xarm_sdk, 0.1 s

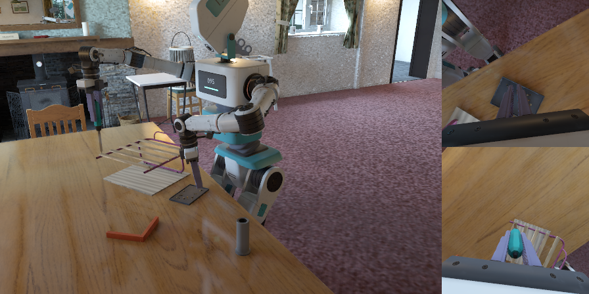R 578 -219 1044, 0 0 -100, -87 -50 0, 28. L 335 164 808, -15 9 -98, 54 84 0, 10. Base. Camera 1086 1335 1477, -56 -76 -35, -80 60 -2
right.set_servo_cartesian([578.3, -219.5, 1044.0, -179.9, -0.2, -60.1])
right.set_gripper_position(186)
left.set_servo_cartesian([334.5, 164.1, 808.1, 180.0, -10.0, 147.5])
left.set_gripper_position(68)
base.move(0.0, 0.0, 0.0)

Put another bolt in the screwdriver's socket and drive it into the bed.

right.set_servo_cartesian([578.4, -219.5, 1042.0, -179.9, -0.2, -60.1])
right.set_gripper_position(0)
left.set_servo_cartesian([334.1, 164.0, 808.3, 180.0, -10.0, 147.5])
base.move(-0.2, 0.1, 0.0)
